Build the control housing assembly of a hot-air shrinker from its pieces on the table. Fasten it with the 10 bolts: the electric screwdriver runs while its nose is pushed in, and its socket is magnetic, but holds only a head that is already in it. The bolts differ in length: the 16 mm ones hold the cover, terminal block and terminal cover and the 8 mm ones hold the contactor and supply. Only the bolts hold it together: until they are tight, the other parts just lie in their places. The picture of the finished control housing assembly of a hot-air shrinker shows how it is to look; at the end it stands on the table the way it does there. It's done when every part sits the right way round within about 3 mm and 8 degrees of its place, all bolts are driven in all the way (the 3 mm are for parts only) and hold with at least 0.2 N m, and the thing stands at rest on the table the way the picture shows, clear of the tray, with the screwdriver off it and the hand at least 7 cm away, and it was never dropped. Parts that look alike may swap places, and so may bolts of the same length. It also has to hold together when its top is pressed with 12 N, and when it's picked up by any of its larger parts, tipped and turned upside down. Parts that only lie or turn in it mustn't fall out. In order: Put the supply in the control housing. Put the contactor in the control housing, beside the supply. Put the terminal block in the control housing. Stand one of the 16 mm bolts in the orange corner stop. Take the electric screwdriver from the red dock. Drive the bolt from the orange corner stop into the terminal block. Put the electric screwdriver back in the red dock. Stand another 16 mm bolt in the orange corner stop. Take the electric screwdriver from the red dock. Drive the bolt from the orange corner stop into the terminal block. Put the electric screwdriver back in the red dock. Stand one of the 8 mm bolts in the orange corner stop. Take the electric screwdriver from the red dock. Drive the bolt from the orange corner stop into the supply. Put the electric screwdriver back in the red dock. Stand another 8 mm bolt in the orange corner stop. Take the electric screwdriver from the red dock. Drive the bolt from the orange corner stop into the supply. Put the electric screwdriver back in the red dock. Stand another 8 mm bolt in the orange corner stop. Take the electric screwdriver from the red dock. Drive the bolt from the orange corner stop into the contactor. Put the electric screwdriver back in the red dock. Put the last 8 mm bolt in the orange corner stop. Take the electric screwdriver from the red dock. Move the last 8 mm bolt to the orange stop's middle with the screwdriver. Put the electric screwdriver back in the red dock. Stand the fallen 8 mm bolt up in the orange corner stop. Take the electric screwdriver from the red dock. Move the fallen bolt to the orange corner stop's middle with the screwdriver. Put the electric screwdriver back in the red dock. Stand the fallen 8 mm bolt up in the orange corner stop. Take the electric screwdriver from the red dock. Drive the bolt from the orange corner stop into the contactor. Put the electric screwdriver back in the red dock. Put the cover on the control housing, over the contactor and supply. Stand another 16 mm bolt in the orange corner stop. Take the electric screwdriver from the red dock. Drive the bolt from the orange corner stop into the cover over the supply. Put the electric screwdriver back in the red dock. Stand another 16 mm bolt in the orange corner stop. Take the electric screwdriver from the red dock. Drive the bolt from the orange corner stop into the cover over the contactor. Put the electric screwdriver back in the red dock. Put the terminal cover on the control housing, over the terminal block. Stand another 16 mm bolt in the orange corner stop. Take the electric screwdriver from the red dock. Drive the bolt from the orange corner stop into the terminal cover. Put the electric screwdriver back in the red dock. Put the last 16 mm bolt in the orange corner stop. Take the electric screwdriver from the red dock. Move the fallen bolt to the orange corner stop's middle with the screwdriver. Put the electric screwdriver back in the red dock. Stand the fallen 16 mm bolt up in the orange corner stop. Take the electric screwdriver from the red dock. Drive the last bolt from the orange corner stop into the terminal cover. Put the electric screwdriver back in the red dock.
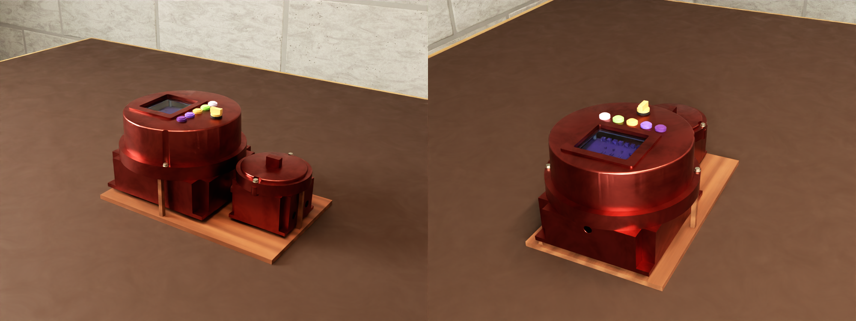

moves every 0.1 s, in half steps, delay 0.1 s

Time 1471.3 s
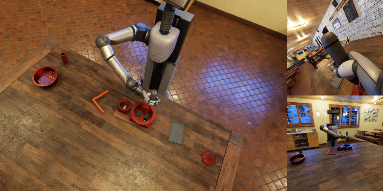C558 R547737388599516501501498400000t514541601i516547604m504542602r489543601e461693456

R487482574498466501500t504506498i500489495m500502501r500501501
R484478588500460500500t503505498
R477480596501456502500t503505499i500490496m500501501e509438523
R472480600501454502500
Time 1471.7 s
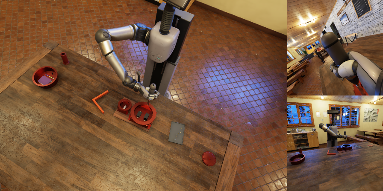C558 R545734400597516519520498402000t514540601i517547604m504545603r489545602e460685460

R466484601501454502500t503505499
R463488603501454502500i499491496
R458490604501454502500m500501500
R454492604501452502500i499492497e503470524
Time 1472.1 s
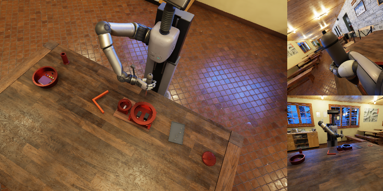C558 R539732419588516544545499411000t514539602i518547604m504545603r489545603e461676465

R448494603500452500500
R443496601500454500500e502476522
R436494598500454500500
R434494598501454502500
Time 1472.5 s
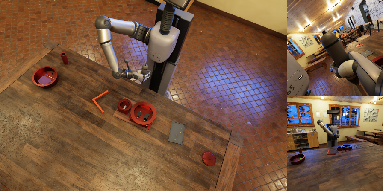C558 R530731439573516567568499427000t514539602i517547604m504546603r489545603e461672470

R430492593501454502500
R427492590501454502500r501499499
R424494587500454500500
R422498586500454500500e502490518
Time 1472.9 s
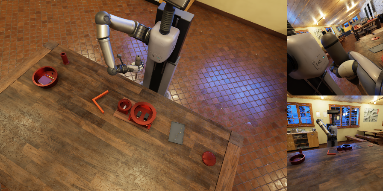C558 R517730456552516584585500448000t514539602i517547604m504546603r489545602e460669475

R419498581500454500500
R415498579501454502500
R410498575500454500500
R406498572500454500500t503506498
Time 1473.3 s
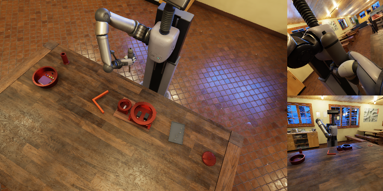C558 R501730472527515595596500472000t514539602i517547604m504546603r490544602e460667479

R401496568500454500500
R399496565500454500500
R396494560500454500500e510484505
R394492554498454501500e530470479
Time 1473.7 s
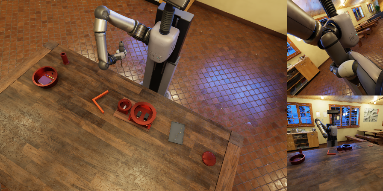C558 R483730485501515599600500499000t514539602i517547604m504546603r490544602e459666484

R393490548500454500500e544462456
R390490542500454500500e547466447
R388492539500454500500e549474442
R387492537500454500500e547482440
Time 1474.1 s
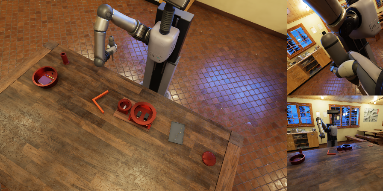C558 R463729495474514596597501526000t514539602i517547604m504546603r490544602e465661479

R386492533500454500500e534492456
R386494528500454500500t503506498
R385496524500452500500i500492497
R383494521500452500500
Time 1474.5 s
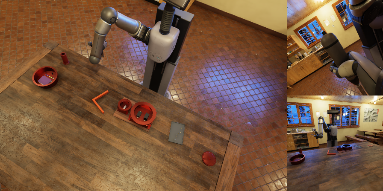C558 R442729501449514585586501551000t514539602i517547604m504546603r490544602e470659471

R385494515500454500500
R386492510499454498500e489504512
R390494505499454498500
R392494501499454498500
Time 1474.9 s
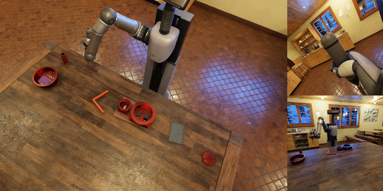C558 R420728504428513568569501573000t514539602i517547604m503546603r490544602e469661471

R395494497500454500500r500501500
R399494492500454500500e487508510
R403494487500454500500
R403494485500454500500t503507497
